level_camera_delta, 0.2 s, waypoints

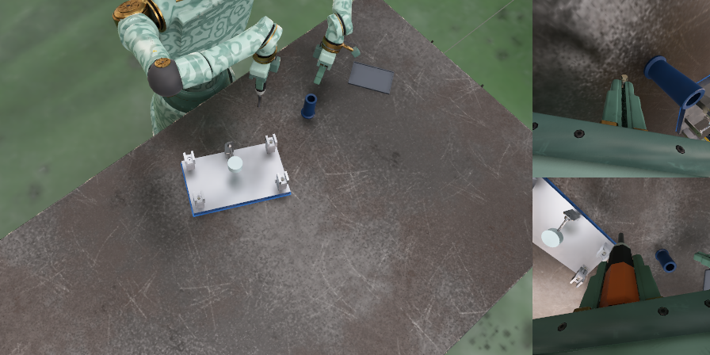R 73 1506 1019, 0 100 -1, 29 1 96, 30. L 274 1735 1184, -24 88 -41, -24 -46 -85, 3. Base. Camera 1795, 5 90 42, 100 -6 0

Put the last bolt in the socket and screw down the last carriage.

R499498503500499500471 L422482459449557482498 B500500500
